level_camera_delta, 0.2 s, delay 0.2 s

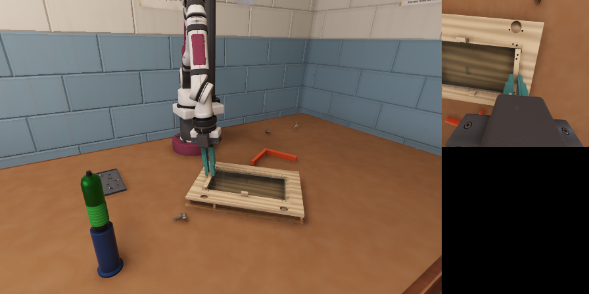R -26 371 651, 9 100 0, -97 9 22, 7. Camera 426, 1 40 91, 100 -2 0

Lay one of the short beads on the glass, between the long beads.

R500503500500500500493
